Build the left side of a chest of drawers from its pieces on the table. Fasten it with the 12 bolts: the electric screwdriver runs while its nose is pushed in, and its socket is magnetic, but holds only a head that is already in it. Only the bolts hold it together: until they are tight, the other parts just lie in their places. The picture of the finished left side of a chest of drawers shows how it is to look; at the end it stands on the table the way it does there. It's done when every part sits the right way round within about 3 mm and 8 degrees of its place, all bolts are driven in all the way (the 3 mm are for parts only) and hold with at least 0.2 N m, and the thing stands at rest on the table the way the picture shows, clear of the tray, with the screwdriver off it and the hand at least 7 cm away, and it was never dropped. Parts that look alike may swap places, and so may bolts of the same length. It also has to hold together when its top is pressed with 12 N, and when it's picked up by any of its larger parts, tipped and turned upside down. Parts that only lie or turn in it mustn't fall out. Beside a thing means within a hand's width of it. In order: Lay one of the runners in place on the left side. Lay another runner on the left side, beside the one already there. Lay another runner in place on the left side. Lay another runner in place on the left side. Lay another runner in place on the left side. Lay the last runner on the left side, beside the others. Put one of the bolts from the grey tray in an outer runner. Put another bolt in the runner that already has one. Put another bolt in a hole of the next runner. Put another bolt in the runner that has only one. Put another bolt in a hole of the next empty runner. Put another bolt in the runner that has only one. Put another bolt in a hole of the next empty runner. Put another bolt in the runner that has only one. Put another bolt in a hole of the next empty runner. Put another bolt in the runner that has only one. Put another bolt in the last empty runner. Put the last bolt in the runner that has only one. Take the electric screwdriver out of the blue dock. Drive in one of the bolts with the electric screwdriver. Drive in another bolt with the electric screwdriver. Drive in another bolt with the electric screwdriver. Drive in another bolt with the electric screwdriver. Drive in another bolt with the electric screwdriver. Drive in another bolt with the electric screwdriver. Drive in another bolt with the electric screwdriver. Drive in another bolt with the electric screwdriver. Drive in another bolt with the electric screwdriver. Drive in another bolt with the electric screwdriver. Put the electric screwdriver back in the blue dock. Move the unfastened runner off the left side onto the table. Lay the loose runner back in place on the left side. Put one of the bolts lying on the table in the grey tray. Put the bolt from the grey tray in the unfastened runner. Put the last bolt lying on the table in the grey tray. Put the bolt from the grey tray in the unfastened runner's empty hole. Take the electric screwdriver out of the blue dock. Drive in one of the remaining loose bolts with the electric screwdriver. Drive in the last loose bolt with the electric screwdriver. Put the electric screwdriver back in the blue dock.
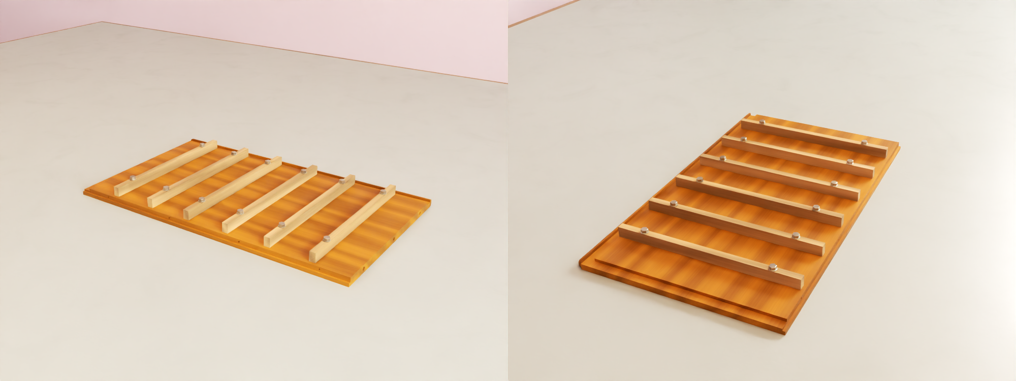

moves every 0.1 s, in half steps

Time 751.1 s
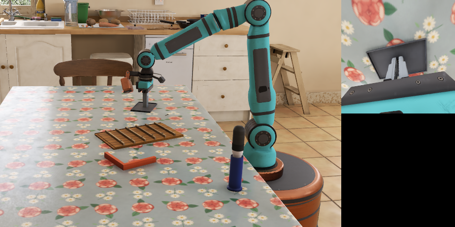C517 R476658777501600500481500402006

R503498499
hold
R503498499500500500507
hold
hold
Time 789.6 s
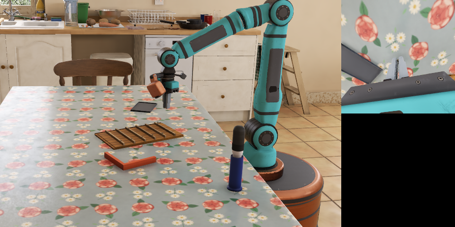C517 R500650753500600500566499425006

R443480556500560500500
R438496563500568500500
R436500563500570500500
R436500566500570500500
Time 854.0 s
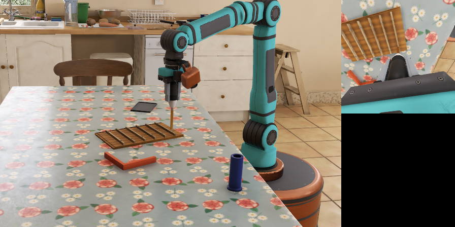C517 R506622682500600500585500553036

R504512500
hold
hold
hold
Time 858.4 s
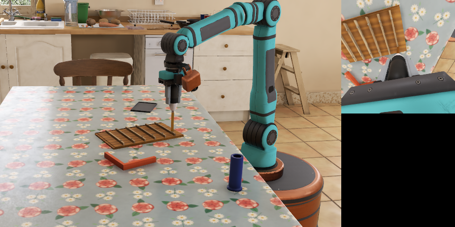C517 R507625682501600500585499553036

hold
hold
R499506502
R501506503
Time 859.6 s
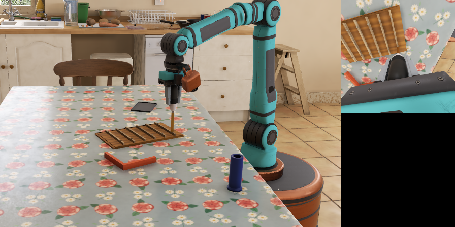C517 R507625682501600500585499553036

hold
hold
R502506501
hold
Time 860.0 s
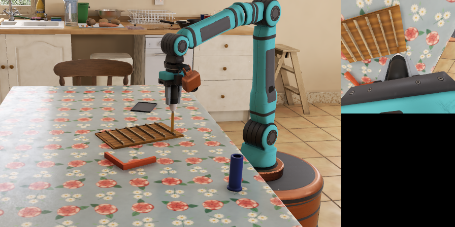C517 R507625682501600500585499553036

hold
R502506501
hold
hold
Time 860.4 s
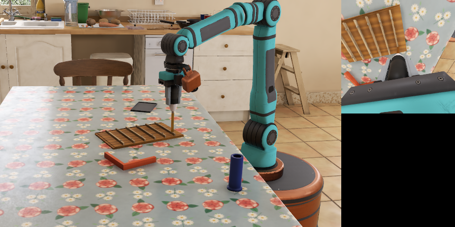C517 R507626682501600500584500554036

hold
hold
hold
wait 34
R501502503
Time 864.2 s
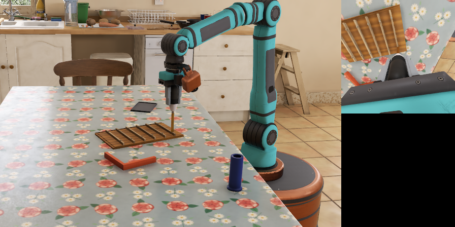C517 R507626682501600500585500553036

R500498504
R496496509497500498500
R493496515493500496500
R487498520488500492500
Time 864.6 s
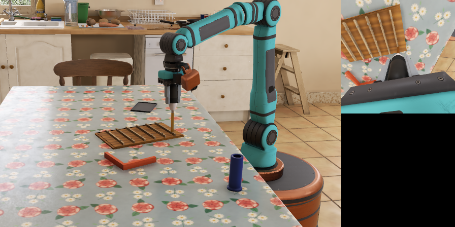C517 R507625683503600497584500554036

R484500525487500491500
R483500527483500489500
R482502529483502489500
R483504530480502490500
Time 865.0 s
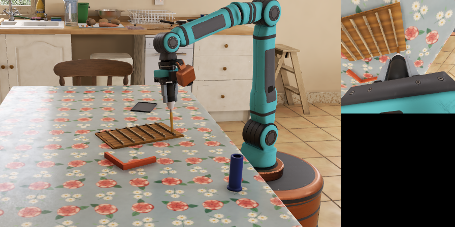C517 R504625686509599487584499554036

R483506530480502490500
R483506530480500490500
R483508527482500488500
R485508524480500487500
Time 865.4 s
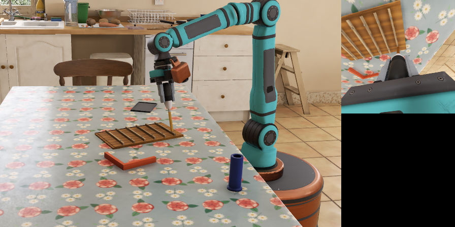C517 R502626691518594473584499554036

R488508523482500488500
R491506518484500492500
R494502513487500494500
R496500509492502495500
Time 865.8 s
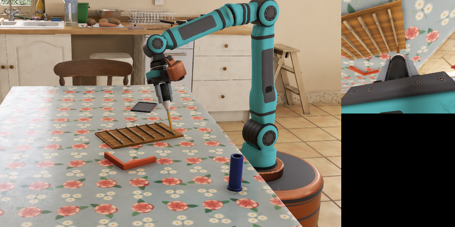C517 R500627693523590464584500554036

R500496504
R500490504497502498500
R501482503
R502466501
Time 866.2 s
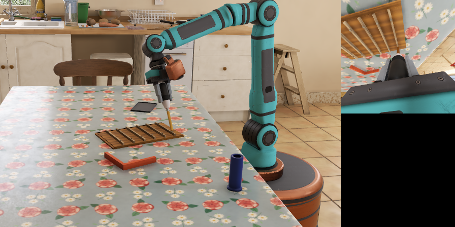C517 R500627694524589462585499553036

R507452493
R520442465503500502500
R536442433507498504500
R551450399510498506500
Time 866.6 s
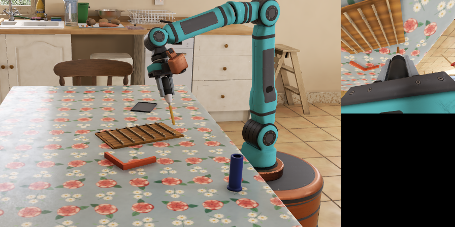C517 R503619688523590464585499553036

R560458381509498508500
R565466373509500508500
R566468371509500508500
R566468369510500506500
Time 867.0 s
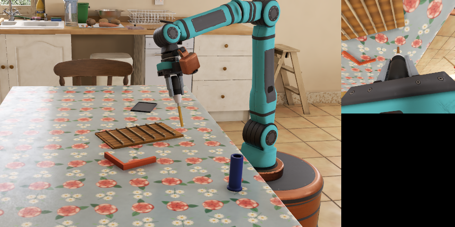C517 R511614671520593469585500553036

R563468369510500506500
R563468369510500506500
R563468372509500508500
R565466370509500508500
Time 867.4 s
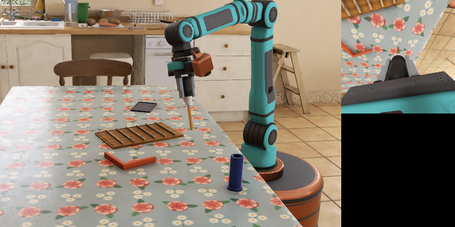C517 R521609647516596476585499553036

R565464370510500506500
R564464368510500506500
R561464368510500506500
R560464370512500508500
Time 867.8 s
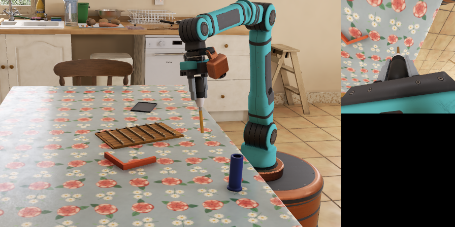C517 R530604626512598483585499553036

R561464373512500508500
R561464373510500506500
R559466371510500506500
R559466371509500508500
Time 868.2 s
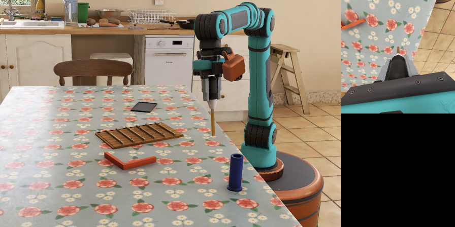C517 R539599605508599489585499553036

R559466371512500508500
R562464371511500509500
R563464372510500506500
R563474372510500506500
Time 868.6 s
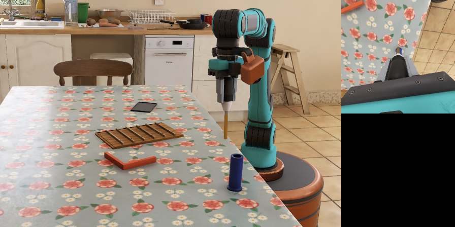C517 R548594584503600496585499553036

R560490377510500506500
R547528404508500505500
R529566440
R515594476
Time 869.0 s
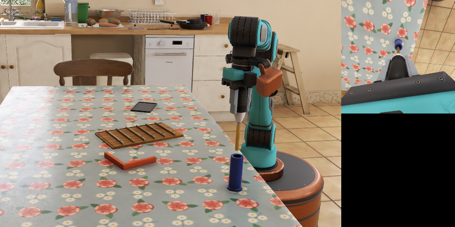C517 R555600569501600501585499553036

R505602496
R504598505
R504588505
R501578506
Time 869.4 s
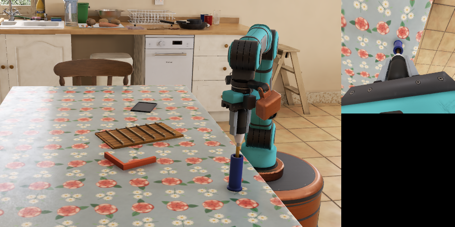C517 R556615569501600500585499553036

R500570504
R498560503
R498550503
R501532503
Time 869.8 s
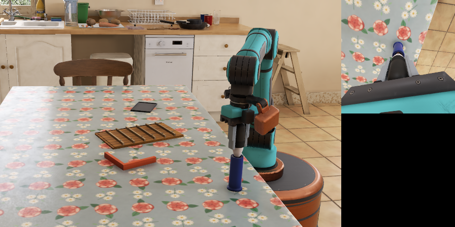C517 R555626569501600500585499553036

R501516503
R501502503
hold
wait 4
R499496502500500500520
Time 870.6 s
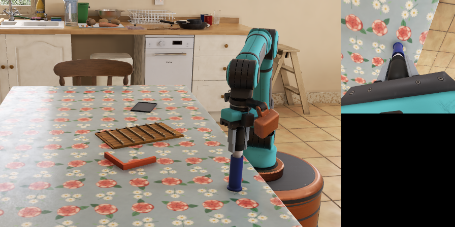C517 R556627569501600500585499553036

hold
hold
R501498503
R501490503
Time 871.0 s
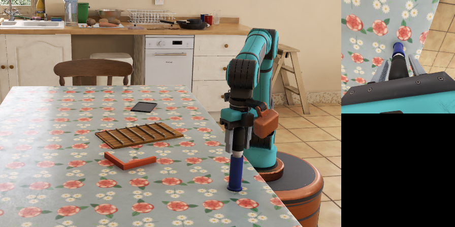C517 R555627569501600501585499553056

R500474504
R500452504
R498430503
R499410502
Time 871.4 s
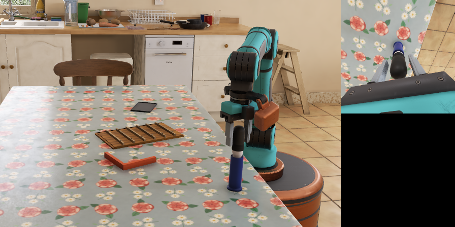C517 R555620569501600501585499553056

R500392500
R501386503
R501390503
R501406506
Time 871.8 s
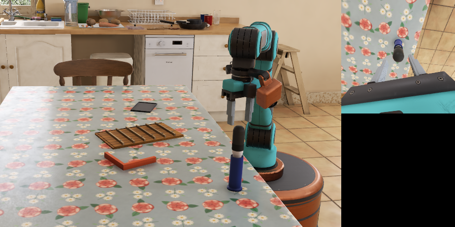C517 R555604569501600500585499553056

R501424503
R501446503
R501468503
hold
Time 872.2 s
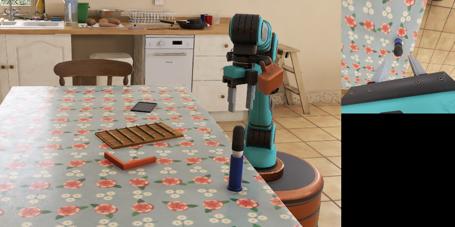C517 R555596569501600500585499553056

hold
R501496503
hold
hold
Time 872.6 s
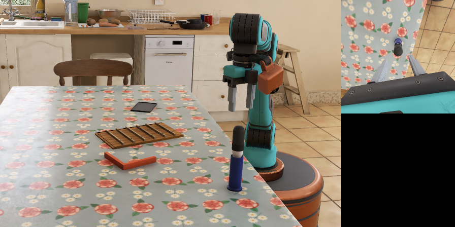C517 R555595569501600501585499553056

hold
hold
hold
hold
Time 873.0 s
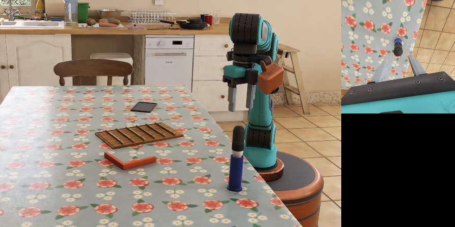C517 R555595569501600501585499553056

done
